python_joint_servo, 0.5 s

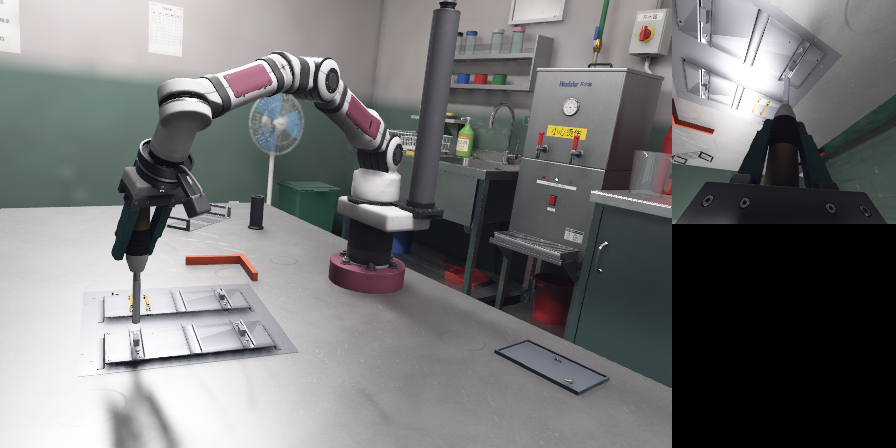R joints -25 60 48 -59 95 79, 531 111 147, 12 -48 -87, 97 24 0, 33. Camera 711 862 376, -57 -79 -22, -82 56 10
arm.servo_j([-0.429, 1.040, 0.842, -1.022, 1.653, 1.386])
arm.gripper.move(0.033)

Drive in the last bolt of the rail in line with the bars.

arm.servo_j([-0.501, 1.088, 0.739, -1.028, 1.642, 1.256])
arm.gripper.move(0.001)
